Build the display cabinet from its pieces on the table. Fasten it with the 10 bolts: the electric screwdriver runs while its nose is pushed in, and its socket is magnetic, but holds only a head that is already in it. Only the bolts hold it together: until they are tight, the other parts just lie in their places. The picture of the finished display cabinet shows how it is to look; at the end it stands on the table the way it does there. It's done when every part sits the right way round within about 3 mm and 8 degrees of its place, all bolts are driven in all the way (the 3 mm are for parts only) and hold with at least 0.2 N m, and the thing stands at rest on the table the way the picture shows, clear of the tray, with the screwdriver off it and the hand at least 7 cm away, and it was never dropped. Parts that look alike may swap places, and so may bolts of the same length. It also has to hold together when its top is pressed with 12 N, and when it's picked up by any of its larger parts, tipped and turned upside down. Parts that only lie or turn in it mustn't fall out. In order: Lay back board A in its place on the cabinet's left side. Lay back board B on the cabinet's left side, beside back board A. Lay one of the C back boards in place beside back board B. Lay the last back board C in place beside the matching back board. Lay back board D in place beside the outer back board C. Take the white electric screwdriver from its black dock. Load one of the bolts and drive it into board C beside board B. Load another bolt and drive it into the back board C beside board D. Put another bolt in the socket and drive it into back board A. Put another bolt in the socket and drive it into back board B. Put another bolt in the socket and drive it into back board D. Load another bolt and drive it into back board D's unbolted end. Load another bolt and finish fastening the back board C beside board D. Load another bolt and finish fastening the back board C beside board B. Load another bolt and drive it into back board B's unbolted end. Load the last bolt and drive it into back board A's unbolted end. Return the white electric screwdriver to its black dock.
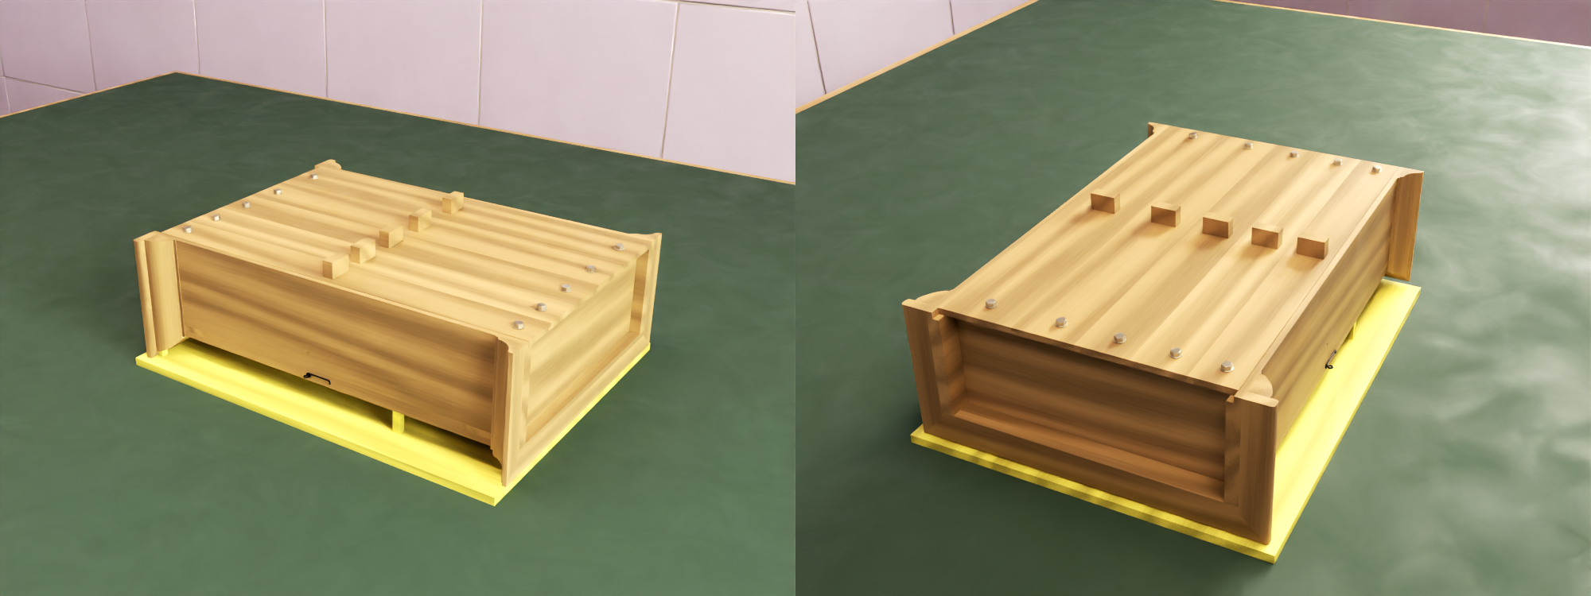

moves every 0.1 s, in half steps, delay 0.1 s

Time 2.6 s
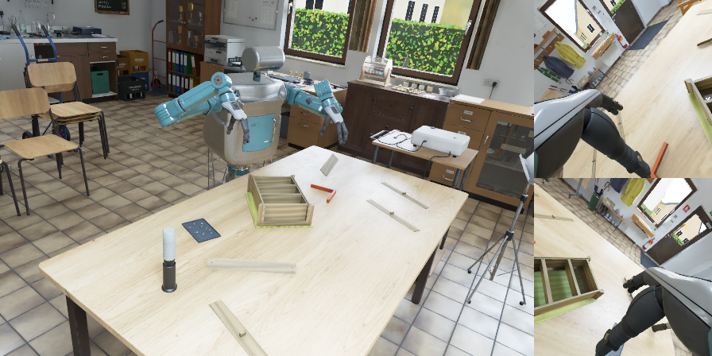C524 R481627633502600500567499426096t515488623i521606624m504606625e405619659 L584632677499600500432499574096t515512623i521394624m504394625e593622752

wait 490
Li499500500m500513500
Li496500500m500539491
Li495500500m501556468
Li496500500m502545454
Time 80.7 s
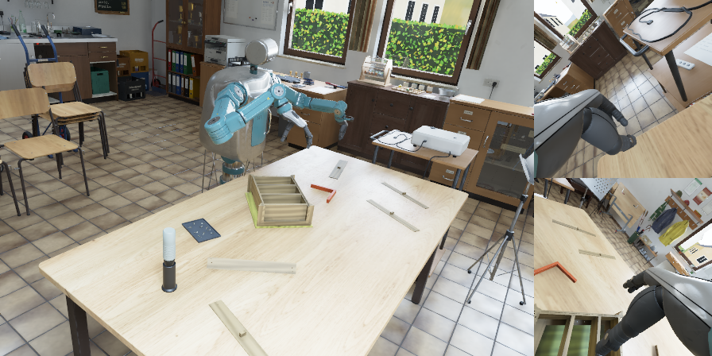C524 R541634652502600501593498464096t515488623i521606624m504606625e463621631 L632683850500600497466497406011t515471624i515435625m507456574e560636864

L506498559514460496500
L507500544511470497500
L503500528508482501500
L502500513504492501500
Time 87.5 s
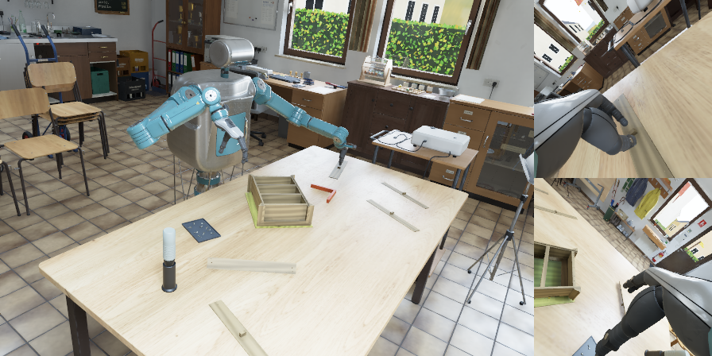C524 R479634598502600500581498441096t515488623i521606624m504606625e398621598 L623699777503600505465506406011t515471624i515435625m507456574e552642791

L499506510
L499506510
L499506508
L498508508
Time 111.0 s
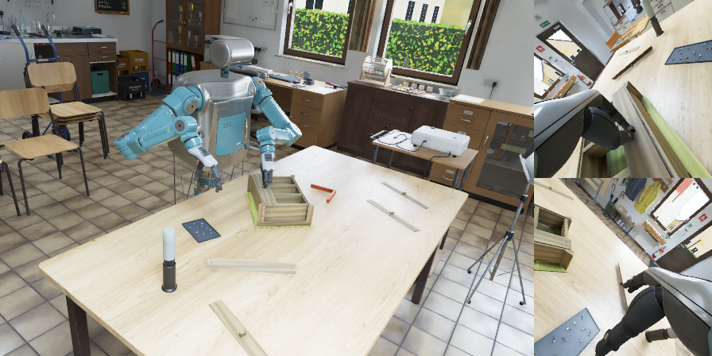C524 R459657582502600500581498441096t515488623i521606624m504606625e378640617 L514682642501600495474505597000t515462624i516445625m507455563e542650731

L494508500
L494508498
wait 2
L498510499
L500510500
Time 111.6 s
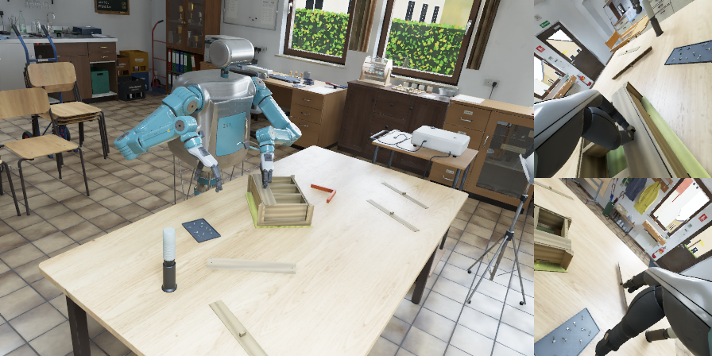C524 R459657582502600500581498441096t515488623i521606624m504606625e378640617 L514682641501600495474505597000t515462624i516445625m507455563e541650731

L501510503
hold
hold
hold
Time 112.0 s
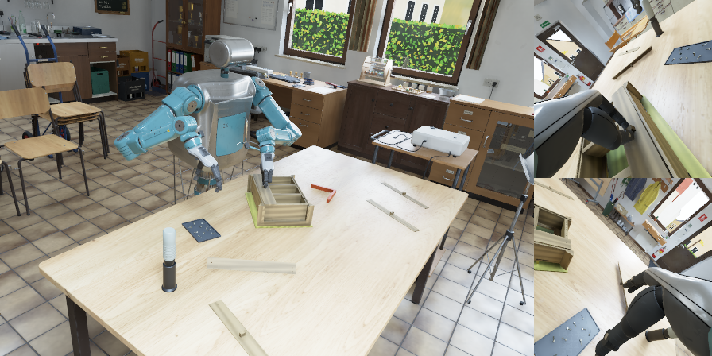C524 R459657582502600500581498441096t515488623i521606624m504606625e378640617 L514682642500600494474505597000t515462624i516445625m507455563e541650731

L500510500
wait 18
L498510499
L498508499
hold
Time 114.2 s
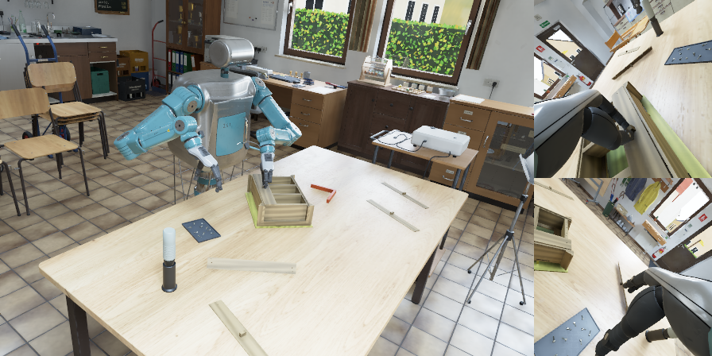C524 R459657582502600500581498441096t515488623i521606624m504606625e378640617 L514682641500600495474505597000t515462624i516445625m507455563e541650731

L496508499
hold
L496508499
L499508497
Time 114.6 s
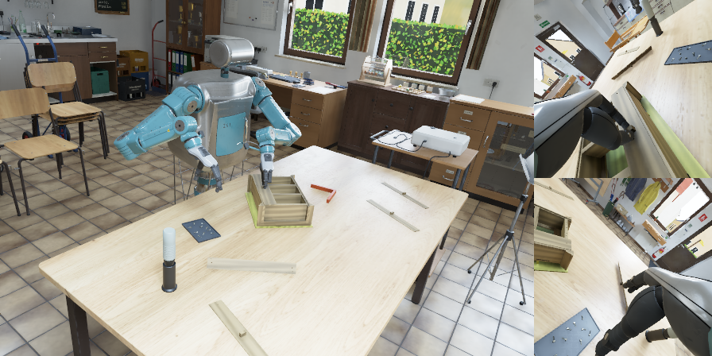C524 R459657582502600500581498441096t515488623i521606624m504606625e378640617 L514682641501600495474505597000t515463624i516445625m507455563e541650731

hold
hold
L502508501
hold
L502510501
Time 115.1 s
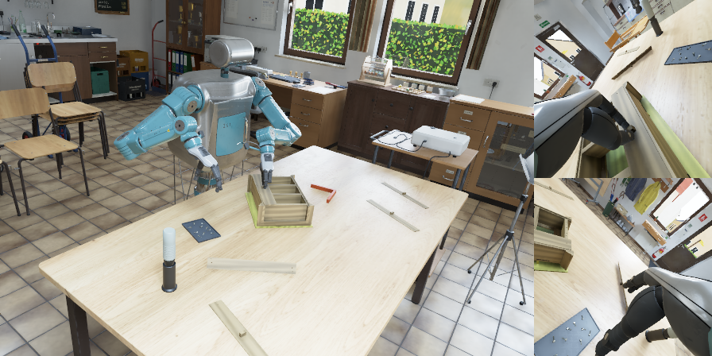C524 R459657582502600500581498441096t515488623i521606624m504606625e378640617 L514682641500600495475505597000t516463624i516445625m507455563e541650731

Lt502491497
L500510500
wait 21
L499508497
hold
L498508499
hold
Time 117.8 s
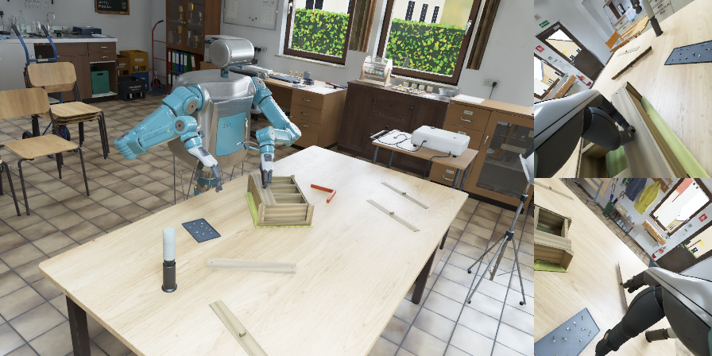C524 R459657582502600500581498441096t515488623i521606624m504606625e378640617 L514682641500600495474505597000t515463624i516445625m507455563e541650730

L496508501
L496508499
Lt500493498
L500506500i501506498
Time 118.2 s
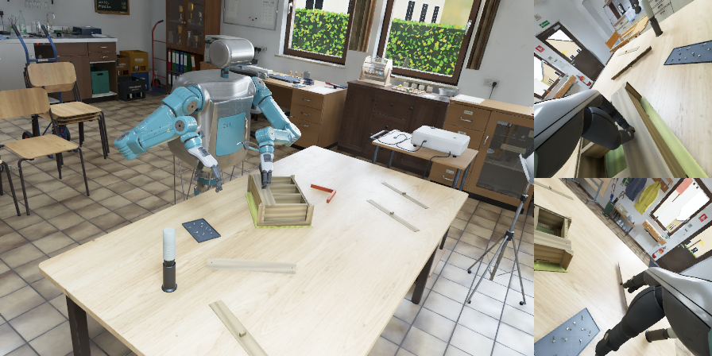C524 R459657582502600500581498441096t515488623i521606624m504606625e378640617 L513683641501600495474505597000t516460623i517448624m507455563e541650730

L502506501
L504506501i501506498
L504506501
L502506501i501507497
L500506500
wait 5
Lt500495499i501506498
Lt500498499i500502499
Lt500501500i500499500
Li500499500
Lt500503500i500499500
Li500498500
Lt500507501i499495500m500500501
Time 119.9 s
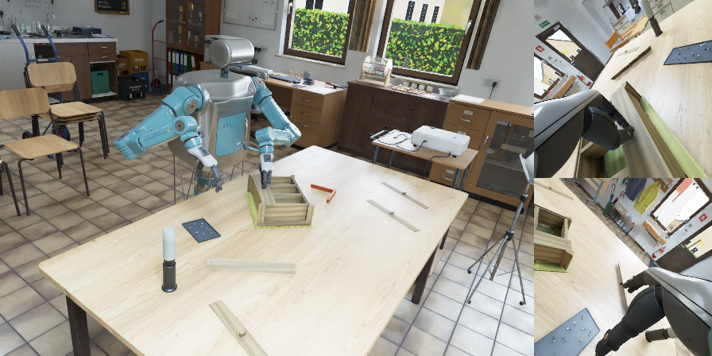C524 R459657582502600500581498441096t515488623i521606624m504606625e378640617 L513683641500600495474505597000t516460622i517446624m507455563e541650731

Lt500511502i499491501m500501505
Lt499513502i498489501m500502507
Lt499514503i499491501m500501506
Lt499514503i500497501m499499504
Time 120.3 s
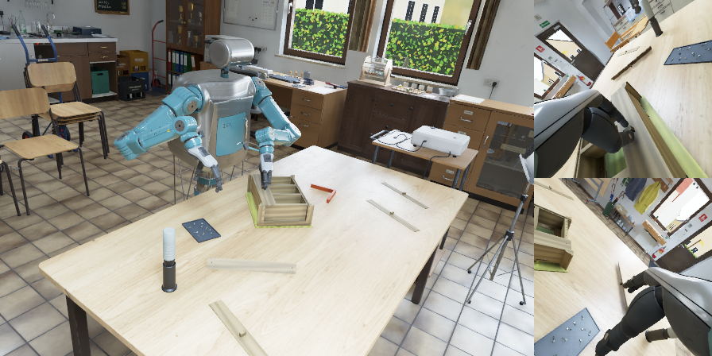C524 R459657581502600500581498441096t515488623i521606624m504606625e378640617 L513683641500600494474505597005t516466623i515435625m507457569e541650730

Lt499514502i500501500m499499503
Lt499513502m500500502
Lt499513502m500500502
Lm500500502
Lt499511502
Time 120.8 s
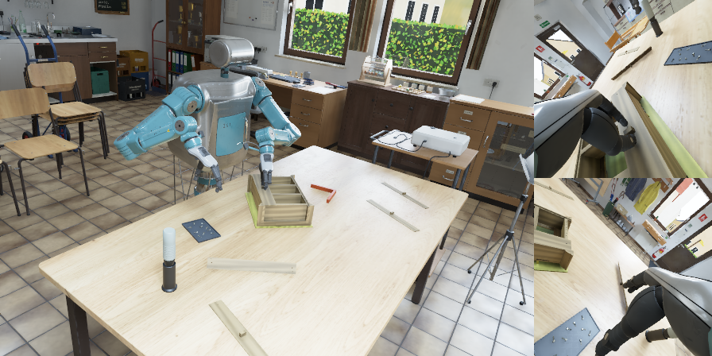C524 R459657581502600500581498441096t515488623i521606624m504606625e378640617 L513682641500600494474505597012t515472624i515435625m506456574e541650730

hold
Lt499509502
hold
hold
hold
Lt498508501
Lt498507501
hold
hold
hold
Lt499506501
hold
hold
hold
Lt499505501
hold
hold
hold
L501510503500500500500
Lt499505501
hold
Lt499504501
hold
hold
hold
hold
hold
hold
hold
Lt499504501
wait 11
Lt499503500
hold
hold
hold
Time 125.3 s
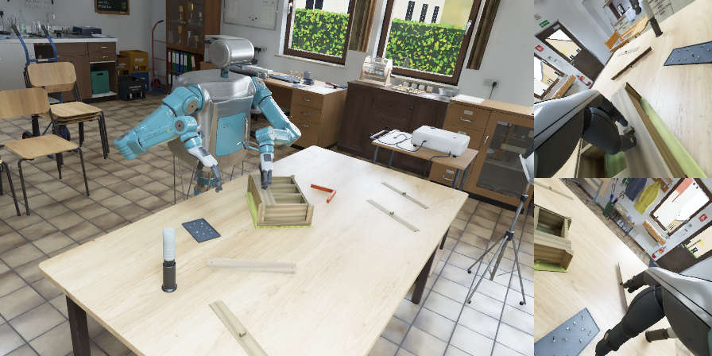C524 R459657582502600500581498441096t515488623i521606624m504606625e378640617 L513682641500600495475505597010t515471624i515435625m506456574e541650730

hold
Lt499503501
hold
hold
hold
hold
hold
hold
hold
hold
hold
hold
hold
hold
hold
hold
hold
Lt500503501
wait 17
Lt499503500
hold
hold
hold
hold
hold
hold
Lt499502501
hold
hold
hold
hold
hold
hold
hold
hold
hold
Lt500503501
hold
hold
hold
hold
hold
hold
hold
hold
hold
hold
hold
hold
hold
hold
hold
hold
L502500501t499504500i500499500
L506478502500498500500
L517460514500494500500
L539464542500488500500t500499500
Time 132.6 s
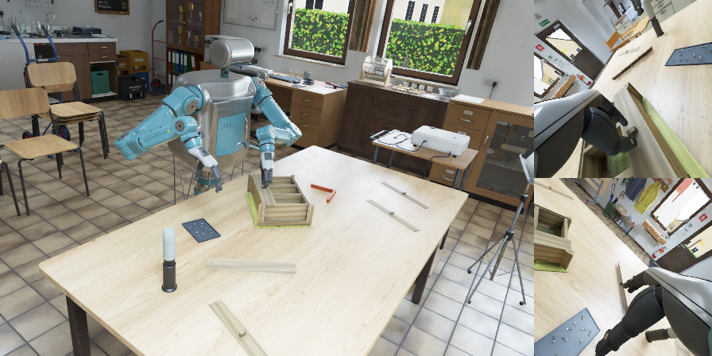C524 R459657581502600500581498441096t515488623i521606624m504606625e378640617 L515678642500600495473505596014t514474625i515435625m506456574e542649730

L561480564498482499500t501497500
L570494576500478500500e537500573
L569500579502476501500
L566500581500476500500
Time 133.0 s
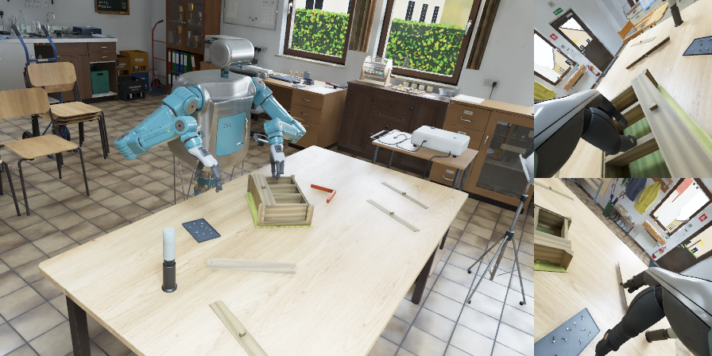C524 R459657581502600500581498441096t515488623i521606624m504606625e378641617 L529675658501600495458505591012t515472625i515434625m506456574e550649745

L569502579501478498500
L572506576502478501500
L573506572502478501500e516486581
L571504574500476500500
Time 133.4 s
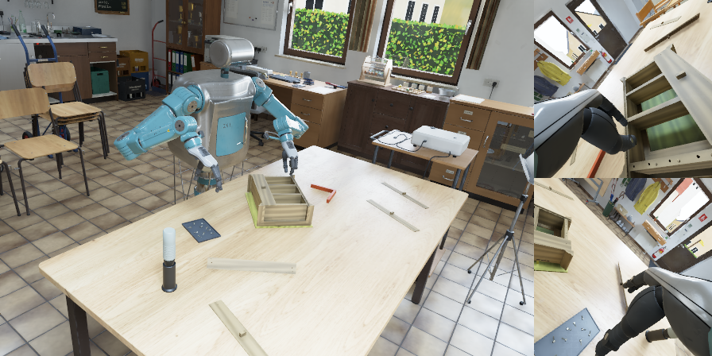C524 R459657581502600500581498441096t515488623i521606624m504606625e378641617 L544676674502600495443505582012t515472625i515434625m506456574e554648764

L570502576501476498500
L571504578502478501500
L569504578502478501500e502470583
L567502579500478500500
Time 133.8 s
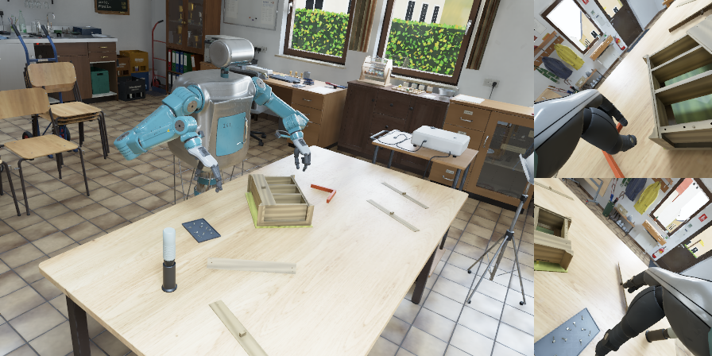C524 R459657581502600500581498441096t515488623i521606624m504606625e378640617 L560677691502600496430505571012t515472625i515434625m506456574e555643782

L567500579500476500500
L569498579500476500500
L571496578501478498500
L573494579501478498500
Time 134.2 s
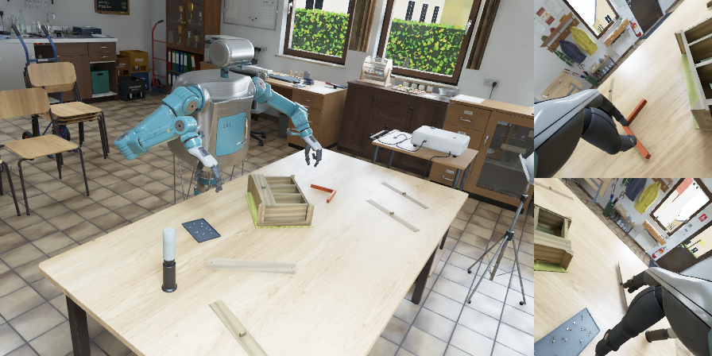C524 R459657581502600500581498441096t515488623i521606624m504606625e378640617 L575676708504600496419505558012t515472625i515434625m506456574e553635798

L572496576500476500500
L570498576502476501500
L570500576502478501500e489456541
L572504574500478500500
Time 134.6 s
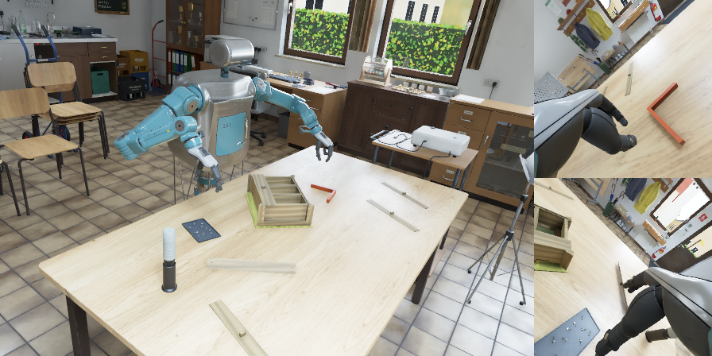C524 R459657581502600500581498441096t515488623i521606624m504606625e378640617 L590675725504600497410505543012t515472625i515434625m506456574e550626808

L573506572500476500500
L569504573500476500500
L567504577501478498500
L569502578501478498500
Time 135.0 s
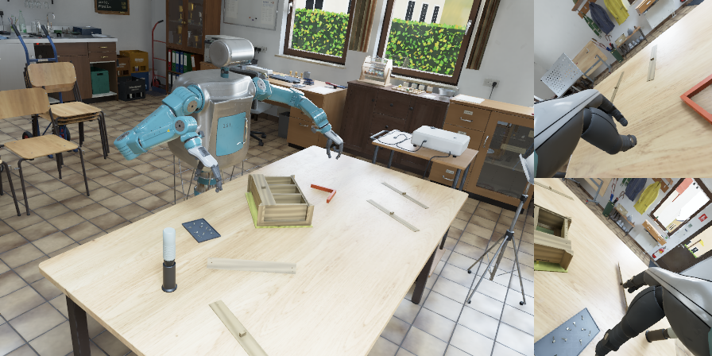C524 R459657581502600500581498441096t515488623i521606624m504606625e378640617 L606676741505600497404505527012t515472625i515434625m506456574e548620814

L572502576500476500500
L574500577500476500500
L576500577501478498500
L574502577501478498500
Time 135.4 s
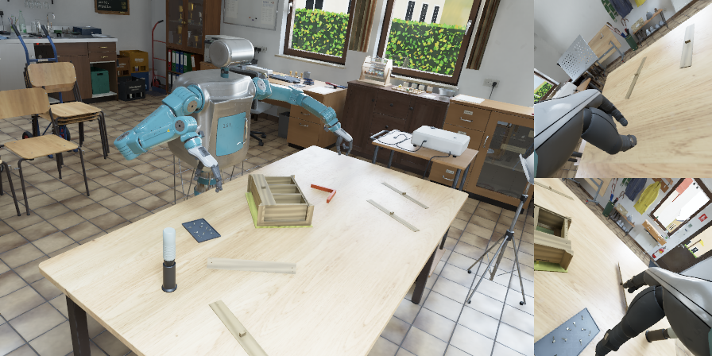C524 R459657581502600500581498441096t515488623i521606624m504606625e378640617 L622676757505600498401505510011t515472625i515434625m506456574e547618815

L570504576501478498500
L566502574500476500500
L559504570500478500500
L547518555501484498500
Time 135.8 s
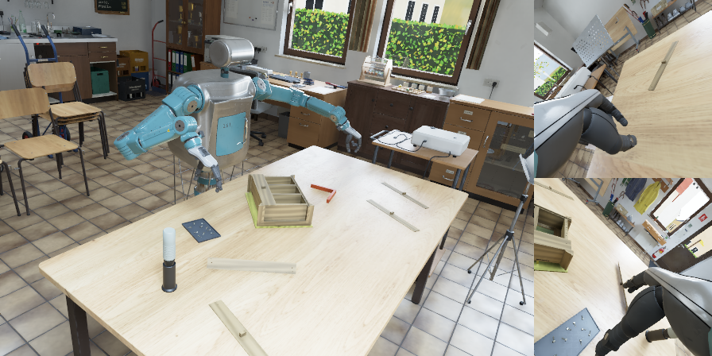C524 R459657581502600500581498441096t515488623i521606624m504606625e378640617 L637677773505600498400505493011t515472625i515434625m506456574e549621812

L534530537503490499500
L516534516503494499500
L503528505e504504495
hold
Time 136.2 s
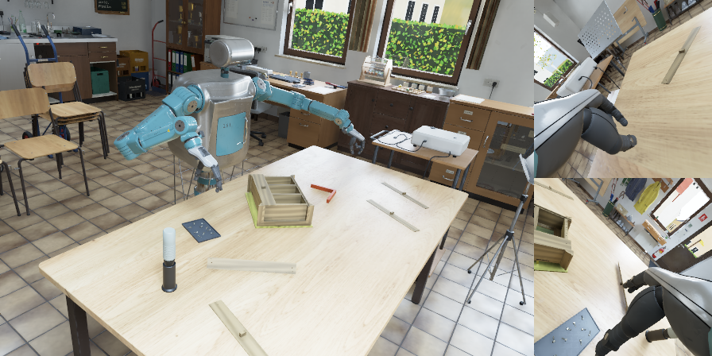C524 R459657581502600500581498441096t515488623i521606624m504606625e378640617 L641684778505600499401505488011t515472625i515434625m506456574e550624809

L500502500
hold
hold
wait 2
B500497497
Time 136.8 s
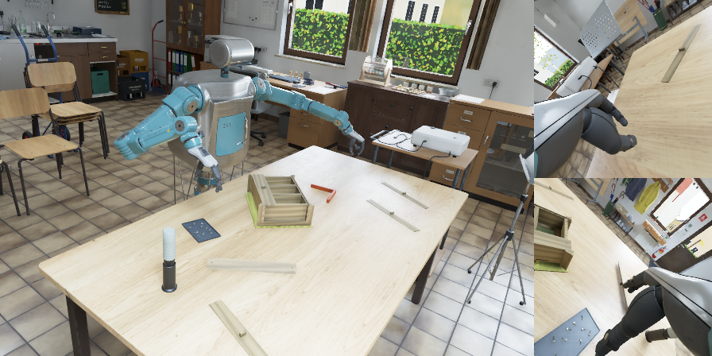C524 R459657581502600500581498441096t515488623i521606624m504606625e378640617 L641684778506600500401506488011t515472625i515434625m506456574e550624809

B502488488
B504475475
B506462462
B507451452
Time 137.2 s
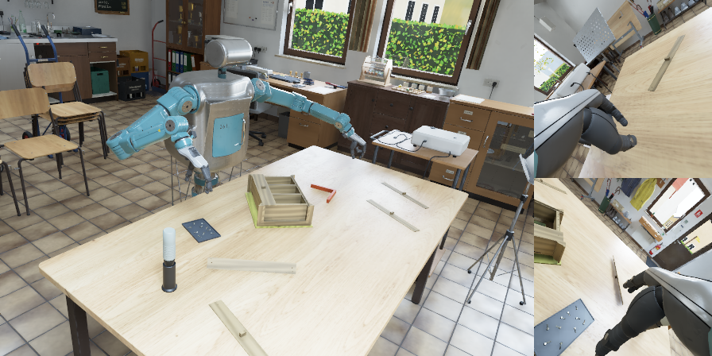C524 R444657572502600500576498435096t515488623i521606624m504606625e366640612 L640684755505600499400505495011t515472625i515434625m506456574e551624792

B507445445
B507442442
B507443443
B507449448
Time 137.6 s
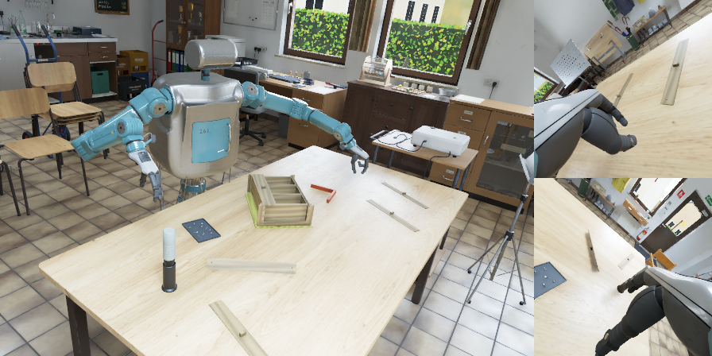C524 R403657551502600500564498423096t515488623i521606624m504606625e334641606 L628684697505600498401505513011t515472625i515434625m506456574e548624749

B506457457
B504468468
B503481480
B502493491
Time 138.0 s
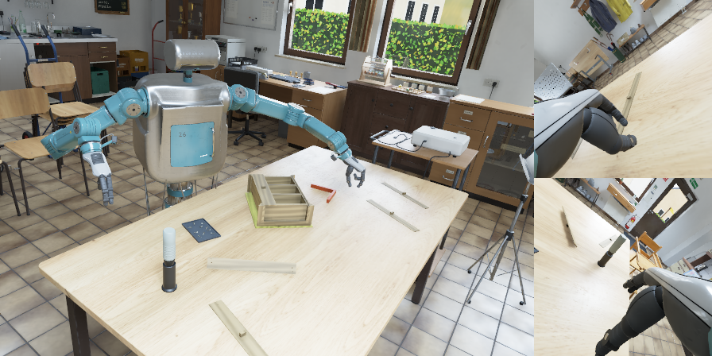C524 R377657543502600499555498417096t515488623i521606624m504606625e314641604 L616683664505600498403506523011t515472625i515434625m506456574e542624725

B505492490
B511481479
B517468464
B522458453
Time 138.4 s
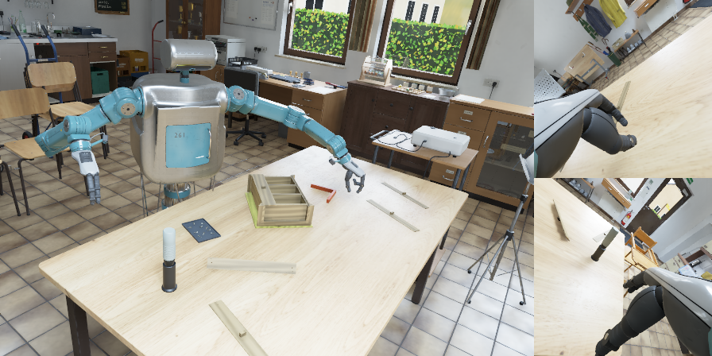C524 R364657538502600499550498413096t515488623i521606624m504606625e305640603 L611684644505600497405505529011t515472625i515434625m506456574e540624708

B526451446
B527448443
B526449443
B524454448
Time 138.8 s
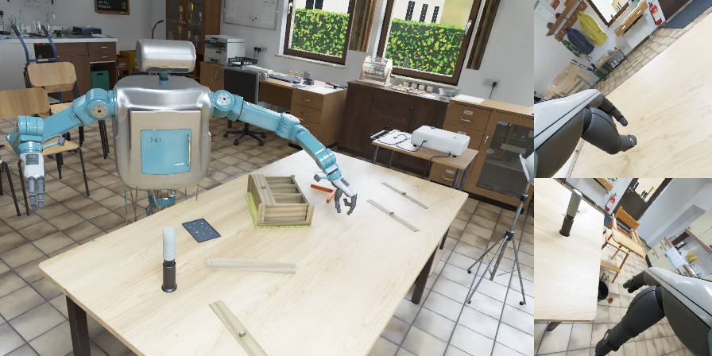C524 R326657527502600499534498406096t515488623i521606624m504606625e279641601 L587684588504600497411505546011t515472625i515434625m506456574e529624664

B521461456
B516471467
B509483480
B504494491
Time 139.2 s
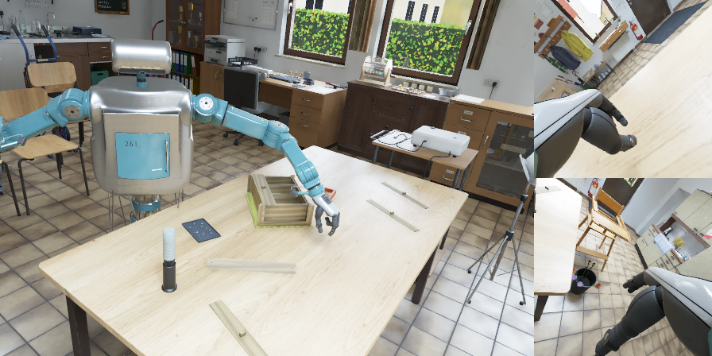C524 R301658523502600499524498403096t515488623i521606624m504606625e263641602 L567684556504600497417506555011t515472625i515434625m506456574e518624638

B507494490
B516486478
B527476463
B535467451
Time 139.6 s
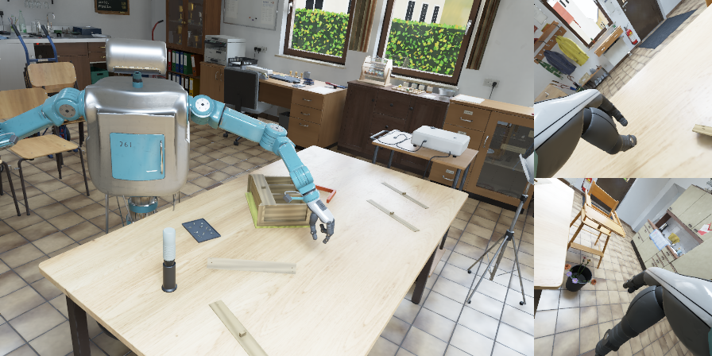C524 R289657522501600498517498401096t515488623i521606624m504606625e256640603 L557684536504600496420506560011t515472625i515434625m506456574e513624621

B540462444
B542460441
B541461442
B538464447
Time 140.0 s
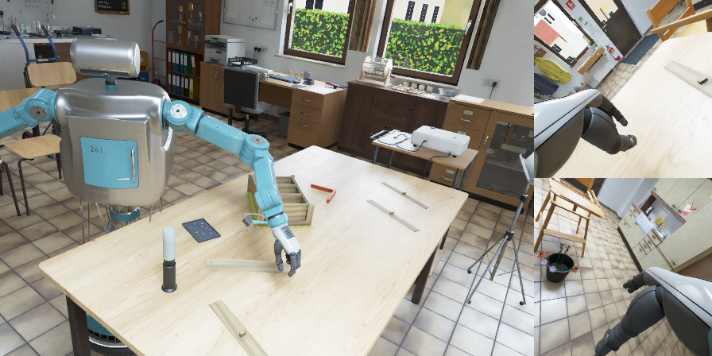C524 R255657518501600498499498400096t515488623i521606624m504606625e237641605 L521684485503600495433505574011t515472625i515434625m506456574e493624577

B532470456
B523479467
B513488481
hold
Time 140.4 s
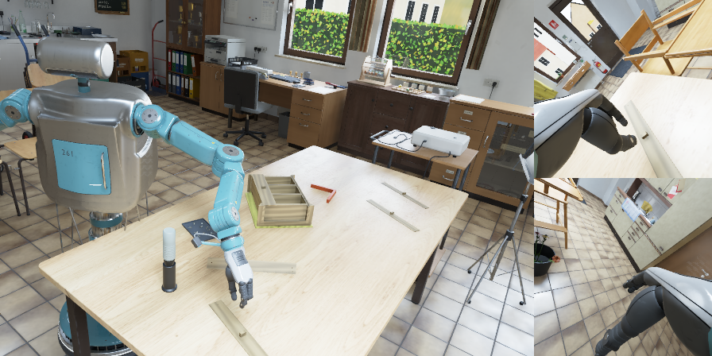C524 R234657520501600498489498401096t515488623i521606624m504606625e226641607 L495684458503600495441505580011t515472625i515434625m506456574e478624552

hold
hold
hold
hold
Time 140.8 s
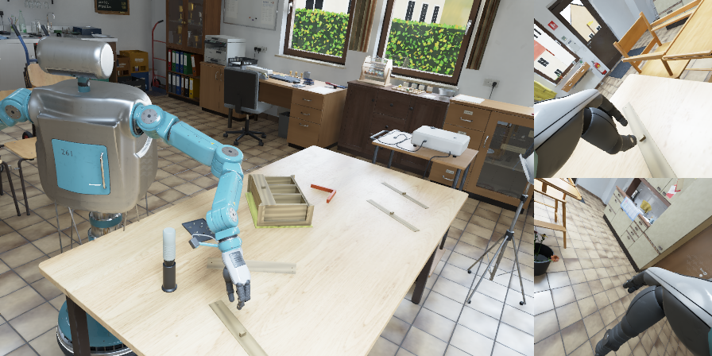C524 R235657520501600498489498401096t515488623i521606624m504606625e226640607 L496684459502600495441506580011t515472625i515434625m506456574e478624553

hold
hold
hold
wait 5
L502512501
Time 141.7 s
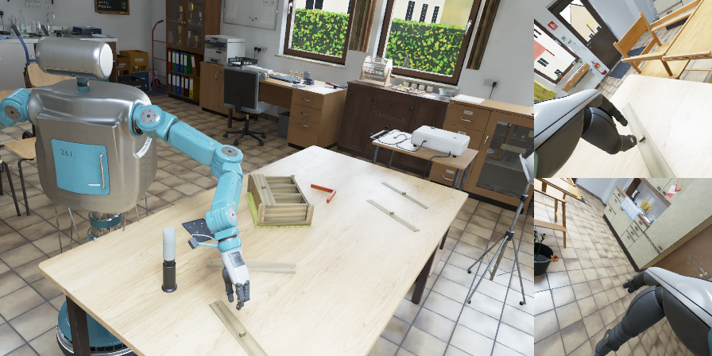C524 R235657520501600498489498401096t515488623i521606624m504606625e226640607 L496684459502600495441506580011t515472625i515434625m506456574e478624553

L504530501
L508548501
L511558499500498500500
L511552499
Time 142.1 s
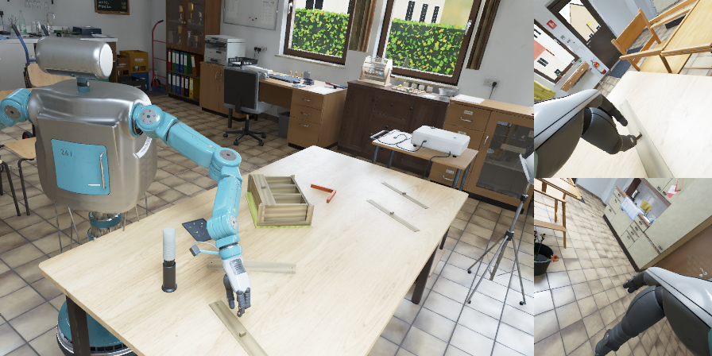C524 R235657520501600498489498401096t515488623i521606624m504606625e226640607 L498693459502600495440505580011t515472625i515434625m506456574e476628551

L508536501
L506520502
L502508501
hold
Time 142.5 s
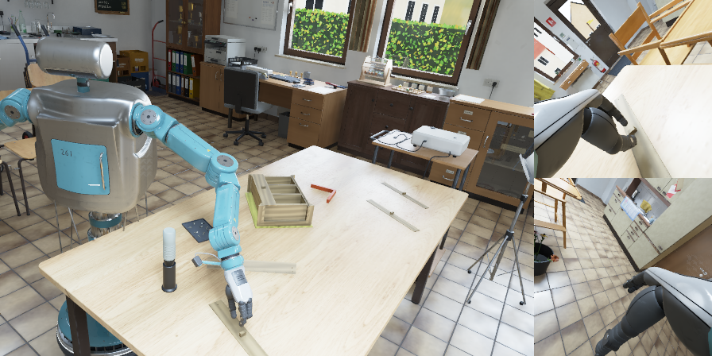C524 R235657520501600498489498401096t515488623i521606624m504606625e226640607 L499698459502600495440505580012t515472625i515434625m506456574e474631550

hold
hold
hold
L500500500
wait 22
L503502497
L506506496
L506508494
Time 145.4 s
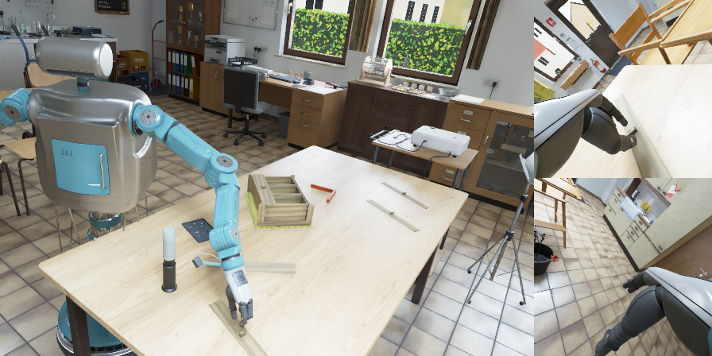C524 R235657520501600498489498401096t515488623i521606624m504606625e226640607 L500699458503600495440506580012t515472625i515434625m506456574e474631549

L506508494
L506506496
L508506496
L508508494
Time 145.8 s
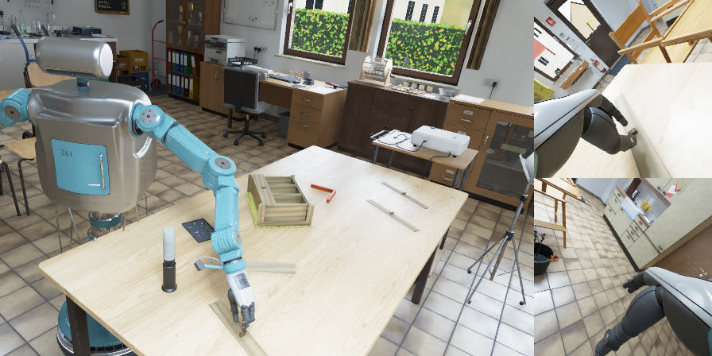C524 R235657520501600498489498401096t515488623i521606624m504606625e226640607 L501700457502600495440506580012t515472625i515434625m506456574e472632548

L506508494
L506508494
L508508494
L506508496
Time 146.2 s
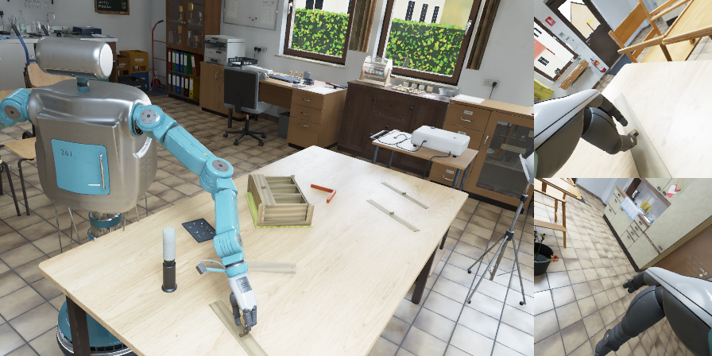C524 R235657520501600498489498401096t515488623i521606624m504606625e226640607 L503702456502600495440505580012t515472625i515434625m506456574e470634545

L503510499
L500510500
L500512500
L500510500
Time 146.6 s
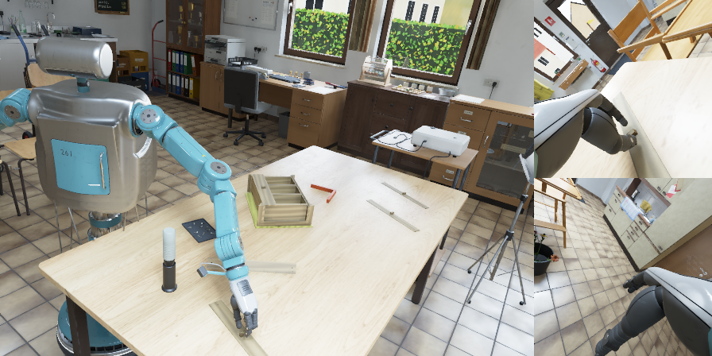C524 R235657520501600498489498401096t515488623i521606624m504606625e226640607 L503704456502600495440506580012t515472625i515434625m506456574e469635544

L502508501
L502506501
L500506500
L500506500
